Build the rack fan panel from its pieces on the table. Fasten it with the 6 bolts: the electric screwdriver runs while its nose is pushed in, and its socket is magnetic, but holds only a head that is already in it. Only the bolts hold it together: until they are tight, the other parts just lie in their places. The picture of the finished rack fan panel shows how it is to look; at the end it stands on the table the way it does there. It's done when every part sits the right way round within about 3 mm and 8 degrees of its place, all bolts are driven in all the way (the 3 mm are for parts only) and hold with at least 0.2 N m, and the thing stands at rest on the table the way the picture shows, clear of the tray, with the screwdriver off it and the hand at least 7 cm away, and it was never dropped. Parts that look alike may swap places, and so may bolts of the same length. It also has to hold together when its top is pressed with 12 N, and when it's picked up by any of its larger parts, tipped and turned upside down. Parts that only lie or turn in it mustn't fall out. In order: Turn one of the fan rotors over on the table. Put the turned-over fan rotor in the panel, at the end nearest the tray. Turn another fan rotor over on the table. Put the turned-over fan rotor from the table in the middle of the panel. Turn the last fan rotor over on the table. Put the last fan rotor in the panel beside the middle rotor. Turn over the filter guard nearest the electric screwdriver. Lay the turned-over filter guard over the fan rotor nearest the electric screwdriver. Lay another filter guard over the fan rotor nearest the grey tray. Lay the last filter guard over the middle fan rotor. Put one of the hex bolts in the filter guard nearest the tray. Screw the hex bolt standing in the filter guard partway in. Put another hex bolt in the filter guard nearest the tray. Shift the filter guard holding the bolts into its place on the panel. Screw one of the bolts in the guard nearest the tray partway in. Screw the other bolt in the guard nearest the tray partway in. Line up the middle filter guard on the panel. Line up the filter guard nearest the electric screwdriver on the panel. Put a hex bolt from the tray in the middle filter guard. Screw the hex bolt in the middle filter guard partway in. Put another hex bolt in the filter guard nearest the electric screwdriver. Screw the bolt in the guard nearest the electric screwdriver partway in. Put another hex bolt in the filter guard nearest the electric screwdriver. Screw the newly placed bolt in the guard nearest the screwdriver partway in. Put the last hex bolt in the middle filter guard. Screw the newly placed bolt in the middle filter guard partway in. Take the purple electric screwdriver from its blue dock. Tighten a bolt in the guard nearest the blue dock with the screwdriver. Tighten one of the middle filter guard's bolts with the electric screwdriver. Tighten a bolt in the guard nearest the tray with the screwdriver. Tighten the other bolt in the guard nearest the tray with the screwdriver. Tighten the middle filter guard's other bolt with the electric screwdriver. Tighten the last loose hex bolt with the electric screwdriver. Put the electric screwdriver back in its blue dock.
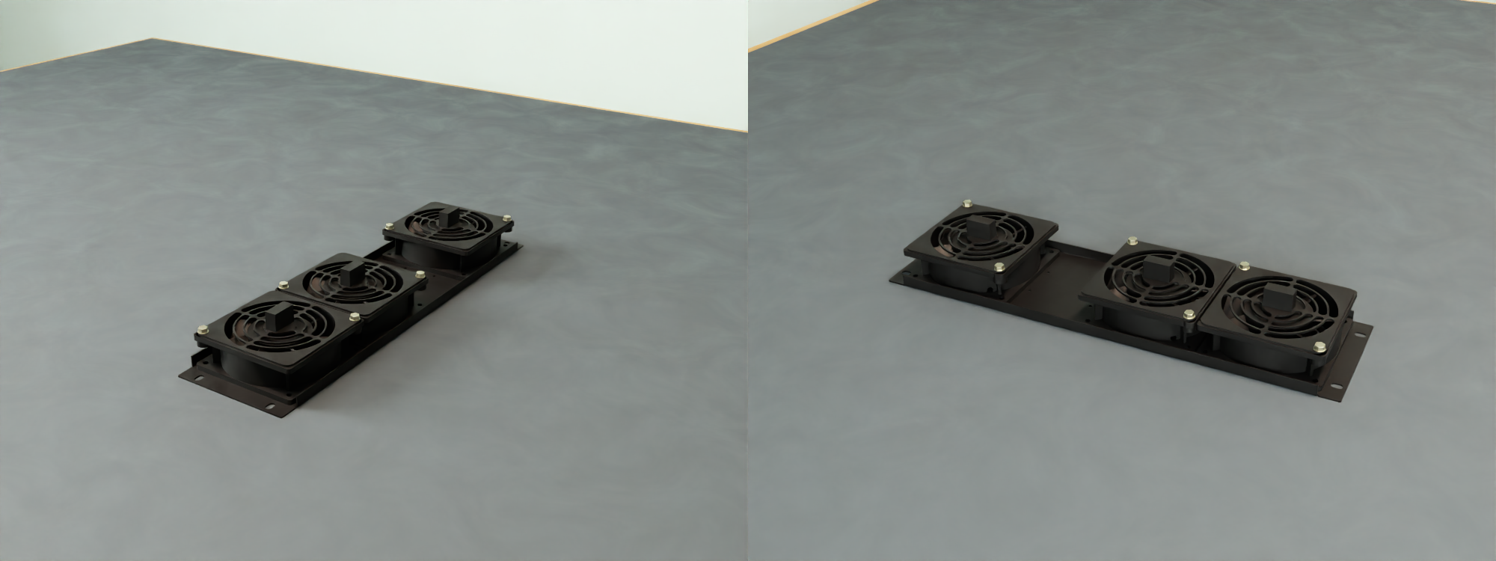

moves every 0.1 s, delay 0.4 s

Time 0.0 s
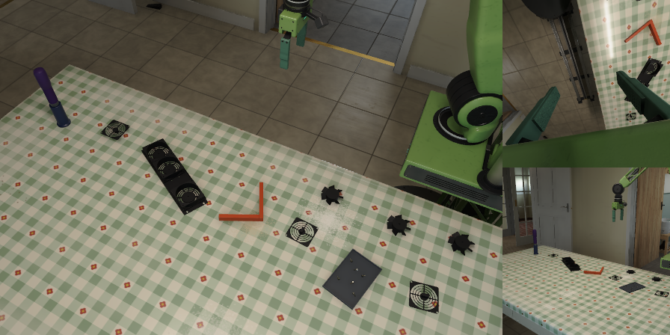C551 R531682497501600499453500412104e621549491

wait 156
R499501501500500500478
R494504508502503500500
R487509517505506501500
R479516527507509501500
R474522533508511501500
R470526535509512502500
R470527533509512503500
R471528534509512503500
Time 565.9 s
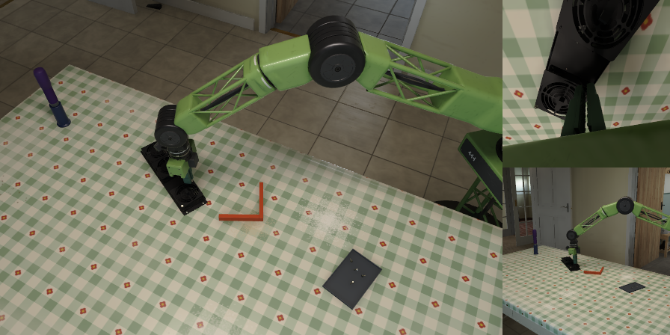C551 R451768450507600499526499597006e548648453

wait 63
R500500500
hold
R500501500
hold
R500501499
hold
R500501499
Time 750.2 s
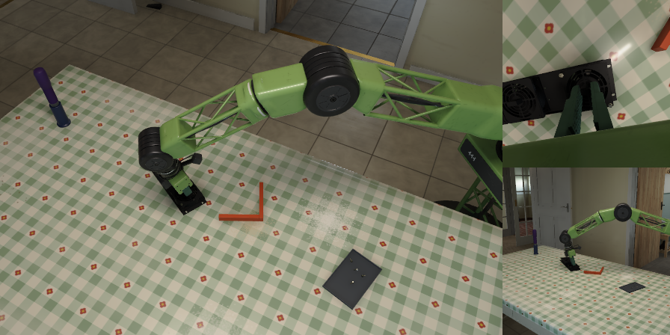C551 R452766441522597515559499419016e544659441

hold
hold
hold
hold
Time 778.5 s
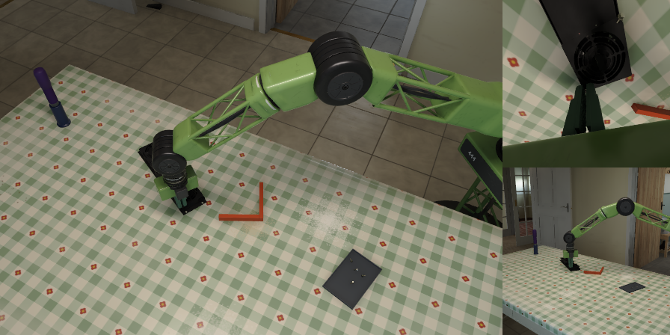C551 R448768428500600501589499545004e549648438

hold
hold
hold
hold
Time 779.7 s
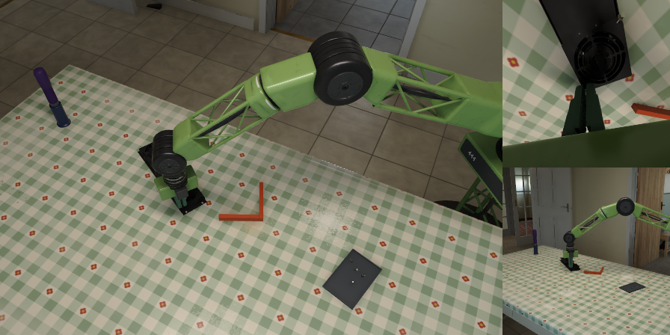C551 R448768428500600501589499545004e549648438

hold
hold
R500501500
R500502501
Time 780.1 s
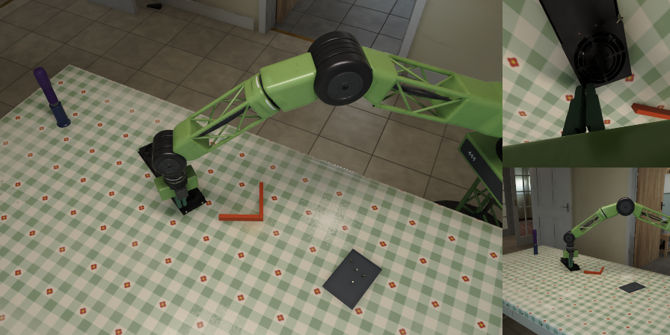C551 R448768428500600501589499545004e549648438

R500503501
R500503500
R501503500
R501503501
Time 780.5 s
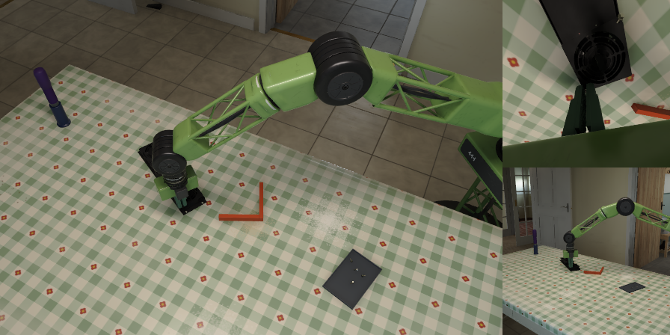C551 R448768428500600501589499545004e549649438

hold
R500503501
hold
R500502500
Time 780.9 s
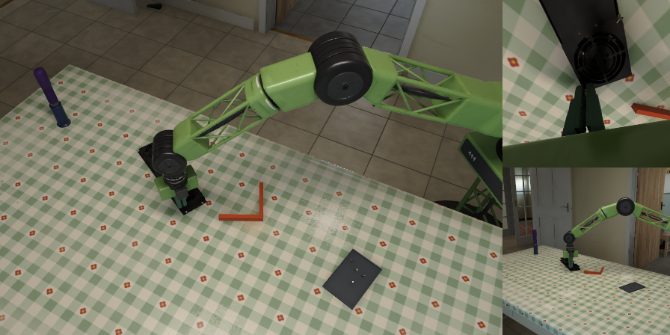C551 R448768428500600501589499545004e549648439

R500503500500495500500
R500503500500486500500
R500503500500475500500
R499503500501465500500
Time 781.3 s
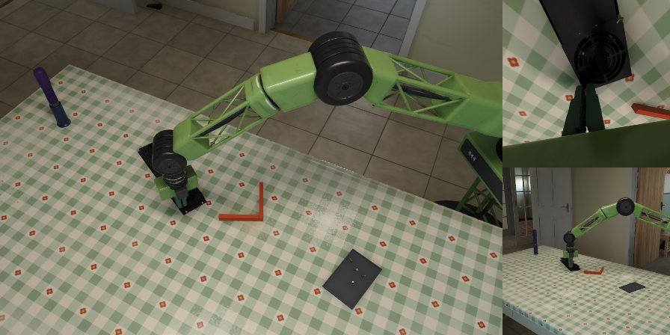C551 R448768428500600501589499545004e549649439

R499503500501460500500
R500503500500458500500
R500502500500461500500
R500502500500469500500
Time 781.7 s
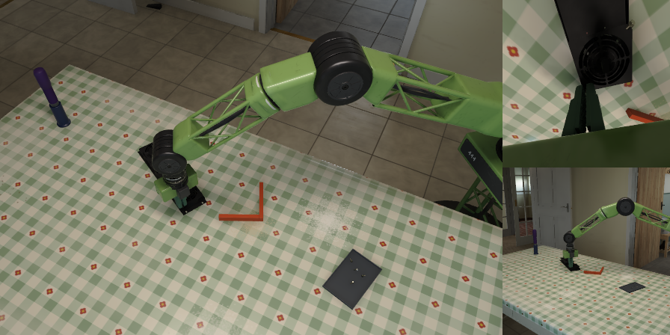C551 R447768428500600501579500562004e549649439

R500502500500484499500
R501502500500504500500
R501502501500521500500
R501502501500533500500
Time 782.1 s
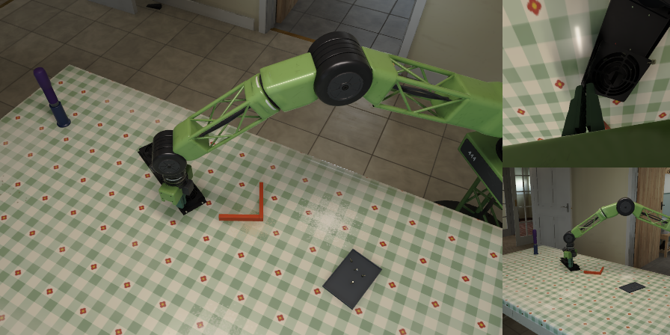C551 R447768427499600501531499595004e549649438

R500502500500539499500
R500502500500541500500
R501502500500541500500
R500502500500541500500
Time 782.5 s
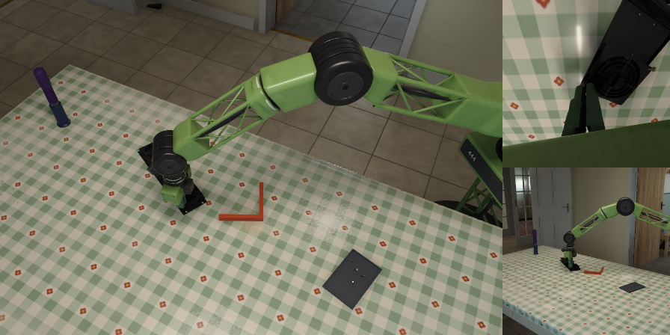C551 R448768427499600501532499595004e549649438

R500502501500541500500
R500502501500541500500
R500502500500541500500
R500502500500541499500
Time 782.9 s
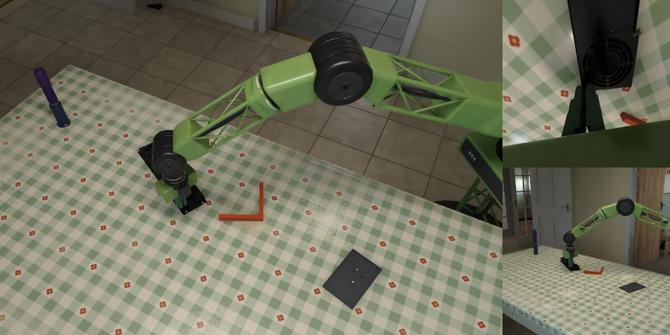C551 R448768428500600501579499561004e549648439

R500502500500541500500
R500502501500541500500
R500502500500535500500
R500502500500527500500
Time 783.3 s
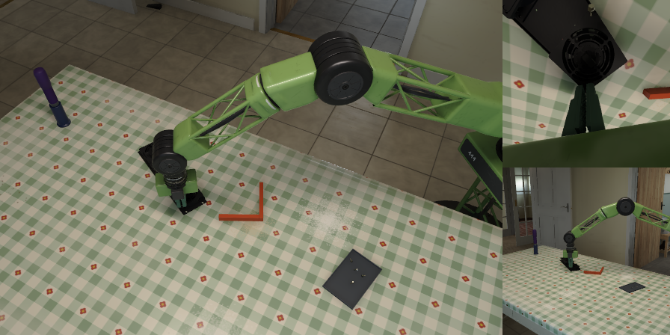C551 R448768429501600501599499513004e549648439

R499502500501516500500
hold
hold
hold
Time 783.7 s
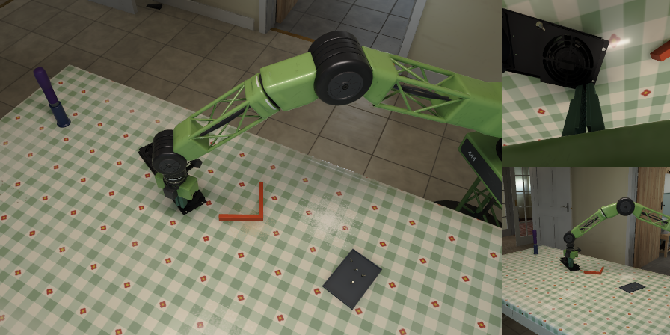C551 R449768429502600500587499451004e549648439

hold
hold
hold
hold
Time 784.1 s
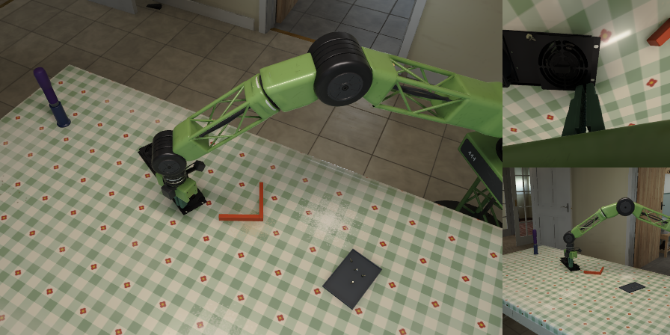C551 R449768429502600501579499439004e549649438

hold
hold
hold
R500502500500502500500
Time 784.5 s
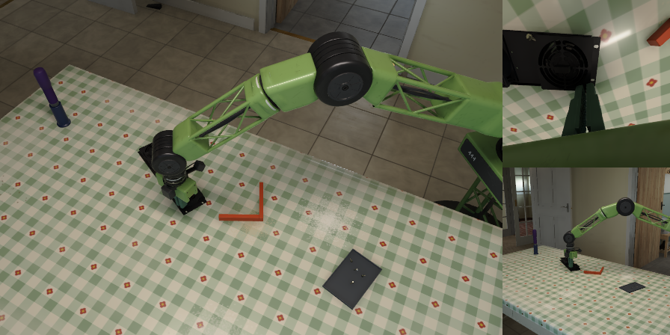C551 R449768429502600501579499439004e549649438

R500502500500510500500
R500502500500520500500
R500502500500531500500
R500502500500539501500
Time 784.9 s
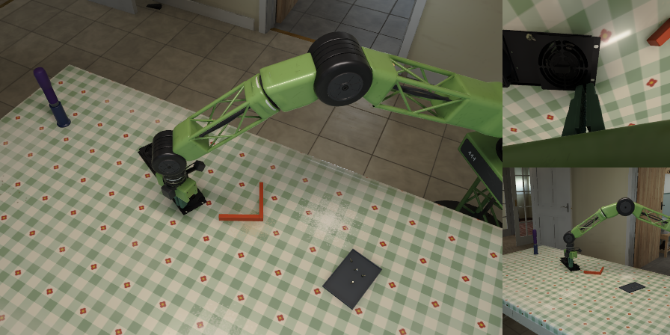C551 R449768429502600501579499439004e549649438

R500502500500542501500
R500502500500542500500
R500502500500542500500
R500502499500542500500
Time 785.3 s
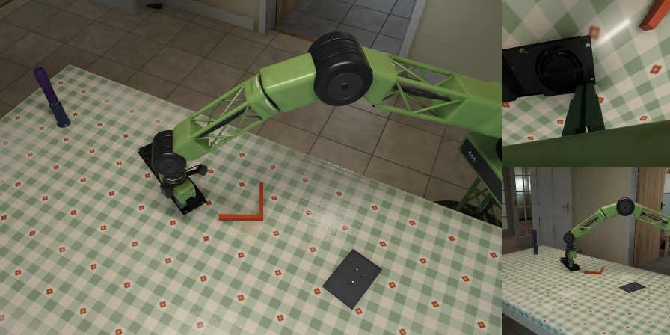C551 R449768429502600500565499424004e549649438

R500502499500542500500
R500502499500542500500
R500502499500542500500
R499502499500543500500
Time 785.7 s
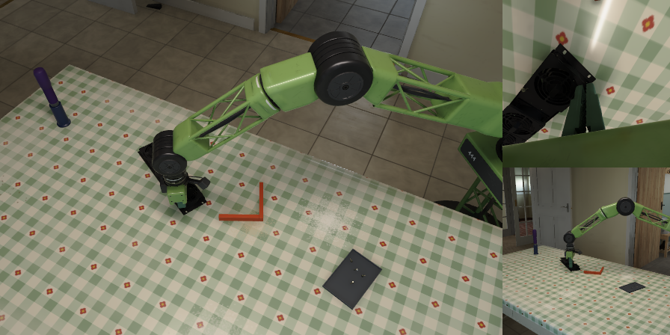C551 R450768428501600500501500400004e549648438

R499502499500543500500
R499502499500542501500
R499502500500542501500
R499502500499542500500
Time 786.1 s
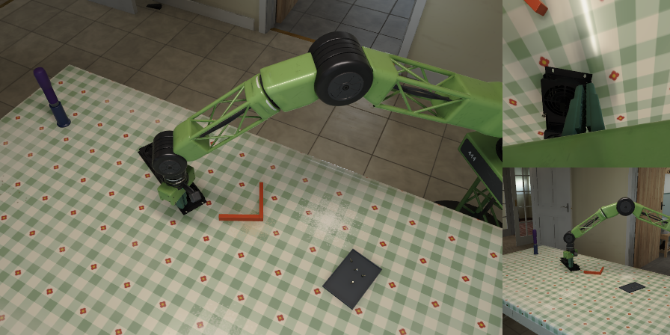C551 R450768428501600500449500414004e549648438

R499502500499542500500
R499502500500542501500
R499502500501542500500
R499502500500542500500
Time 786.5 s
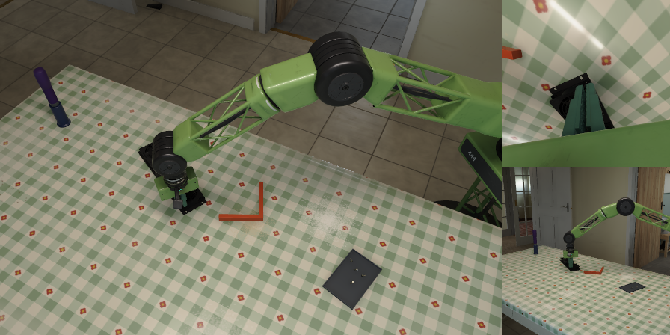C551 R450768427500600500405500468004e549649438

R499502499500542500500
R499502499500542501500
R499502500500542500500
R499502500500539500500
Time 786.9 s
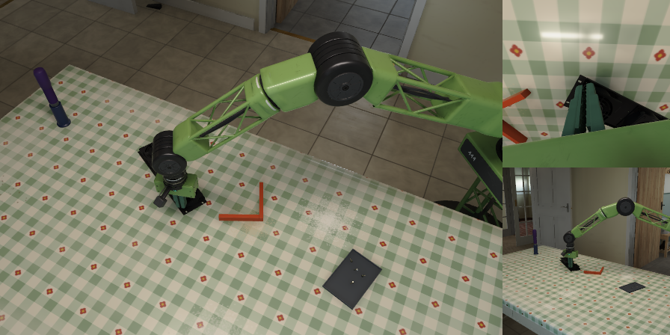C551 R449768426500600499404500529004e549649438

R499502500500533500500
R499502500500523501500
R499502500500511501500
hold
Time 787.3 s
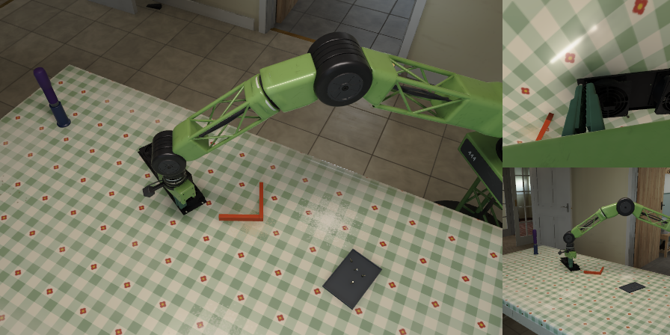C551 R448768426500600500433500574004e548649438

hold
hold
hold
hold
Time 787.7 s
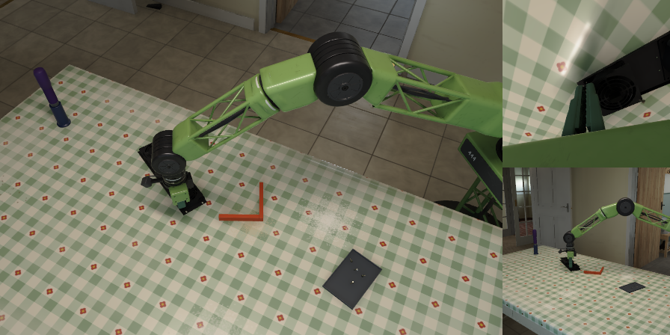C551 R448768426500600500470500595004e549649438

hold
hold
hold
hold
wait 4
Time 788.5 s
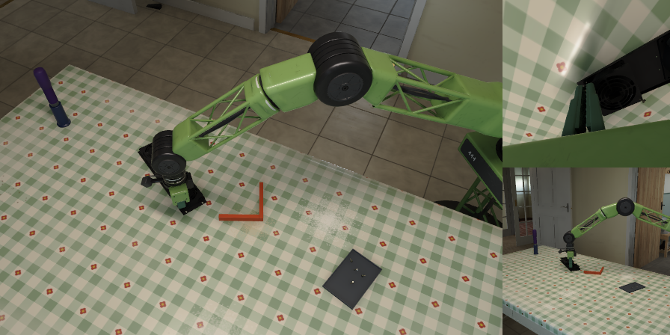C551 R448768426500600500470500595004e549649438

hold
hold
hold
hold
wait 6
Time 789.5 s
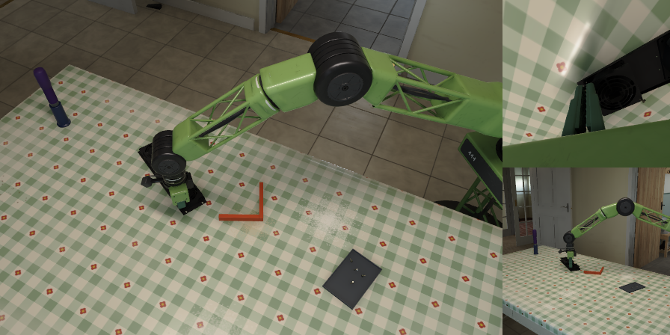C551 R448768426500600500470500595004e549649438

hold
hold
hold
hold
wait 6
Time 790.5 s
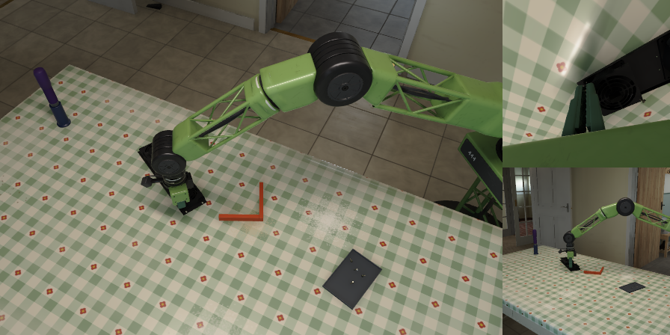C551 R448768426500600500470500595004e549649438

hold
hold
hold
hold
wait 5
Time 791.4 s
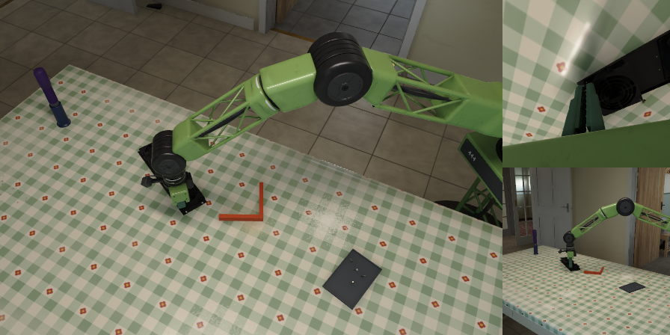C551 R448768426500600500470500595004e549649438

hold
hold
hold
hold
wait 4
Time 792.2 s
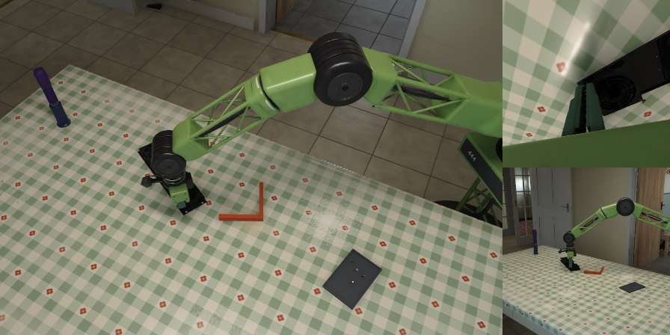C551 R448768426500600500470500595004e549649438

hold
hold
hold
hold
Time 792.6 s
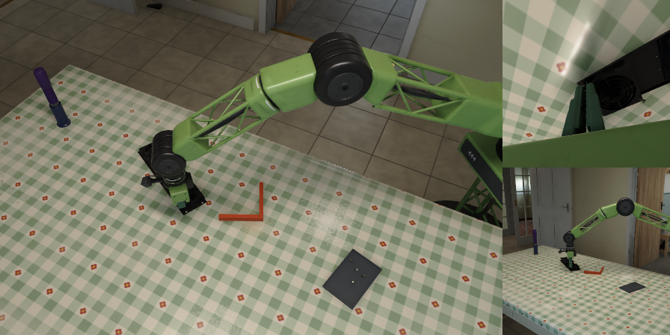C551 R448768426500600500470500595004e549649438

hold
hold
hold
hold
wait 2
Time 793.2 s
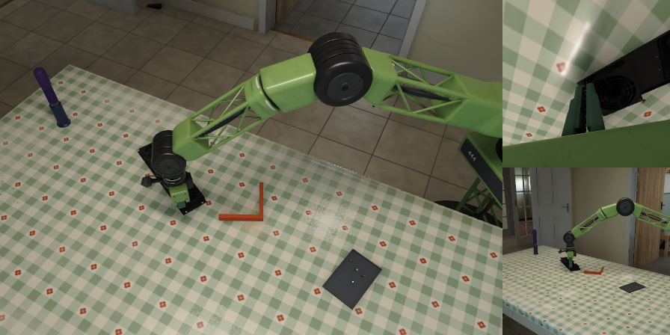C551 R448768426500600500470500595004e549649438

hold
hold
hold
hold
hold
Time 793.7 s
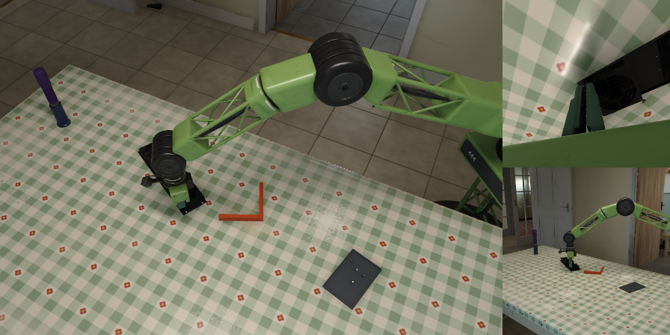C551 R448768426500600500470500595004e549649438

hold
R500501500
hold
R499500500
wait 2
R500501501
hold
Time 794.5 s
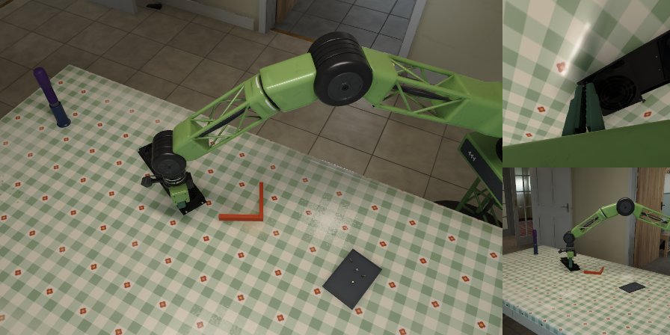C551 R448768426499600500470500595004e549649438

hold
hold
hold
hold
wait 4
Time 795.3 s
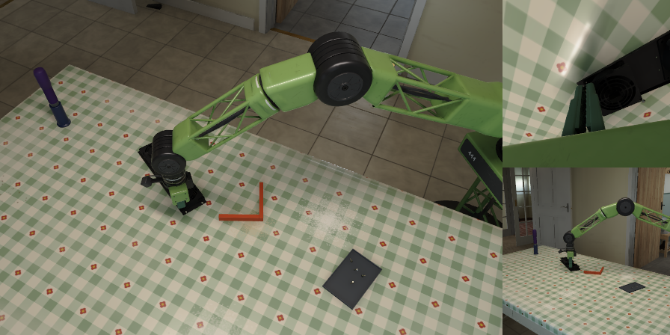C551 R448768426499600500470500595004e549649438

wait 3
R500501500
R500502500
hold
R500501500
hold
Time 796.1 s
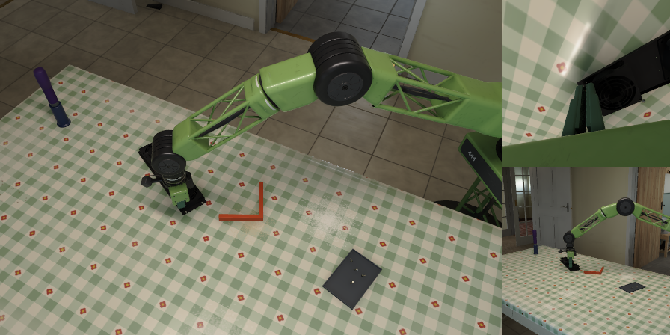C551 R448768426499600500470500595004e549649438

hold
hold
hold
hold
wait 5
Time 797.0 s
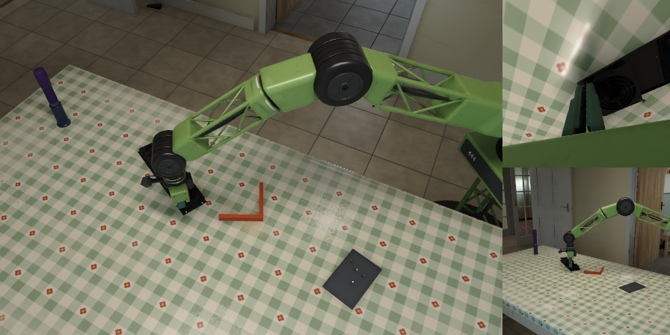C551 R448768426499600500470500595004e549649438

hold
R500501500500500500514
R500501500500500500505
hold
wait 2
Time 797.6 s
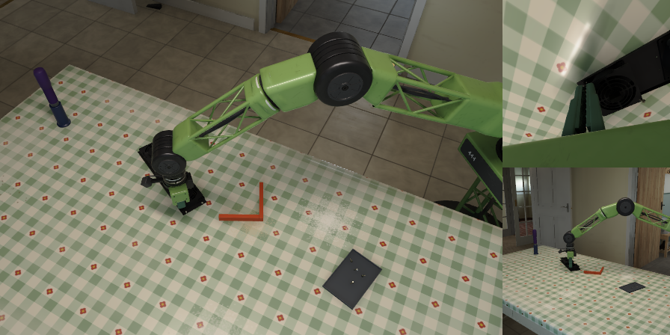C551 R448768426499600500470500595004e549649438

R500499500
hold
R500498500
R500497500500500500509
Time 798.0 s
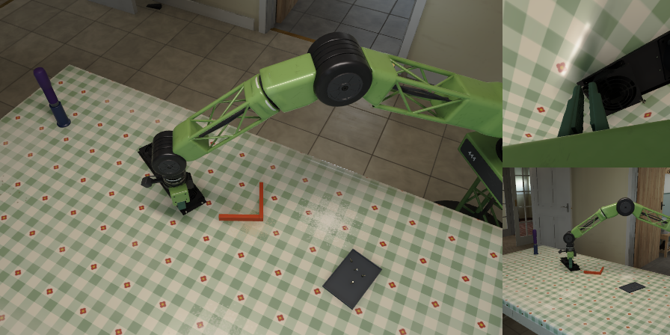C551 R448768426499600500470500595011e549649438

R500496500
R500495501500497500500
R500496500500487500500
R500496500500477500500
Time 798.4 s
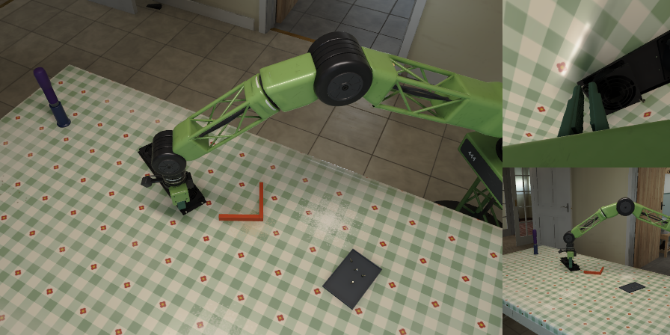C551 R448768426499600500470500595011e549649438

R500498499500467499500
R500498500500461499500
R500499500500459500500
R500499500500459500500
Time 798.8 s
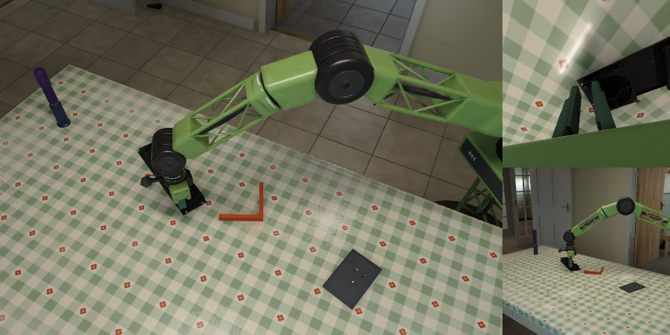C551 R448766426499600500458500591020e549647438

R501499500500459500500
R500500500500458500500
R500499500500458500500
R501501500500459500500
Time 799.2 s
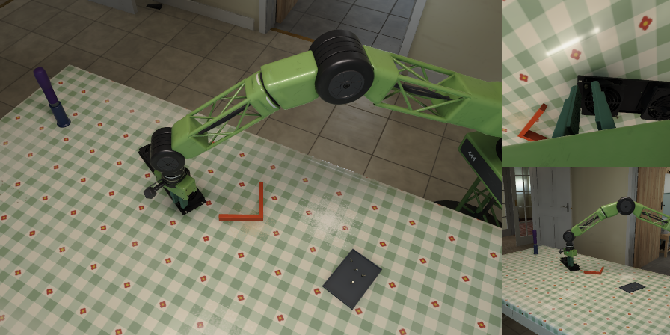C551 R448765426500600499420500560020e549647438

R501501500500459500500
R501500500500459500500
R501500500500459500500
R501500500500458500500
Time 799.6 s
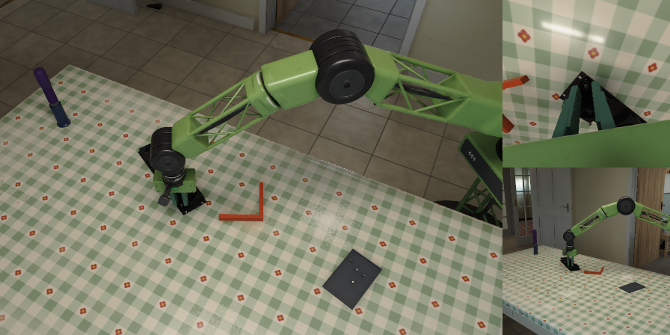C551 R449765426500600499400500494020e549647438

R500500500500458500500
R499501500500459499500
R500500501500459499500
R500500501500459500500
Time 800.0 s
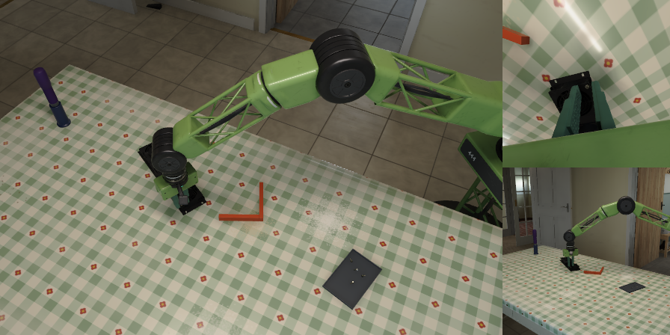C551 R450765427500600499422500437020e550647438

R500499500500459500500
R500500500500459500500
R500500500500458500500
R500499500500458500500
